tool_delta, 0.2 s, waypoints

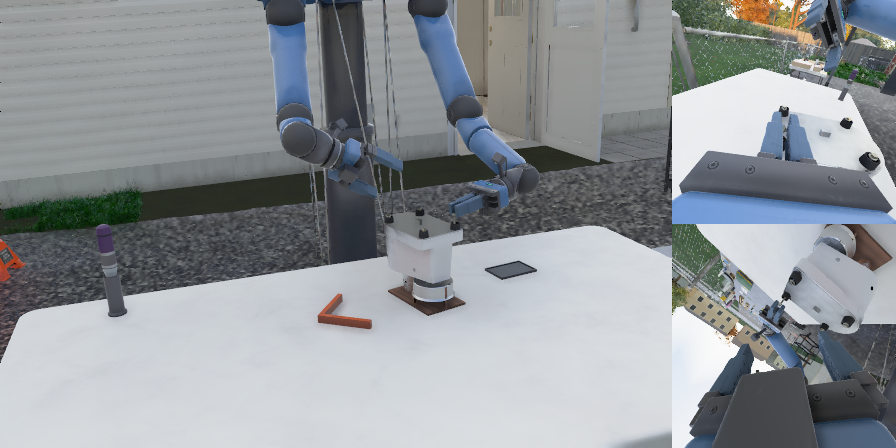R 87 389 1522, 83 50 25, -56 69 46, 94. L 259 482 1556, -84 15 -52, -53 0 85, 11. Base. Camera 1480, -2 31 95, 100 6 0

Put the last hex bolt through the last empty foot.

R500500500 L495499499499499500489 B501500500
